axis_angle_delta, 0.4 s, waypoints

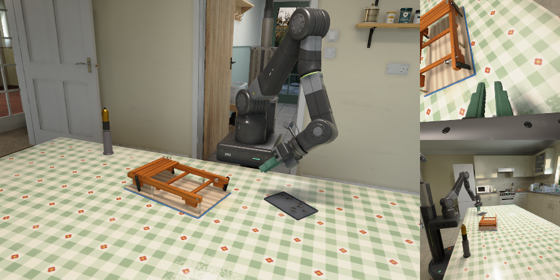R 421 135 95, -3 -73 -68, -86 37 -36, 13. Base. Camera 1383 274 504, -90 -32 -31, -34 94 3

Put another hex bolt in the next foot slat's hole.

position: -0.2 5.6 -2.4; rotation: -0.18 0.63 0.76 25.3
base: 0.0 0.0 0.0
